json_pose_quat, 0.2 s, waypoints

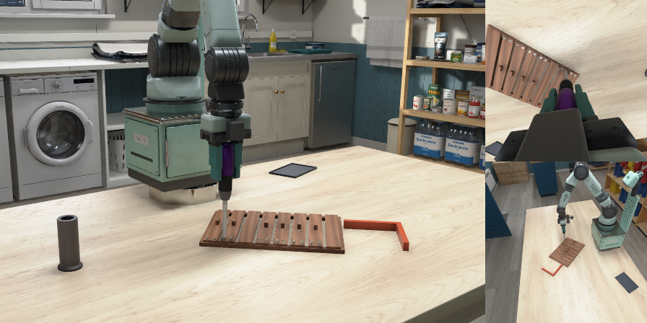R 371 -133 925, -1 0 -100, -7 -100 0, 35. Camera 1345 -839 1243, -77 59 -24, 61 79 1
{"arm": {"position": [0.371, -0.133, 0.925], "rotation": [0.002, 0.999, -0.035, -0.005], "gripper": 0.035}}

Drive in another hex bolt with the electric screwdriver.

{"arm": {"position": [0.371, -0.133, 0.919], "rotation": [0.002, 0.999, -0.035, -0.004], "gripper": 0.000}}
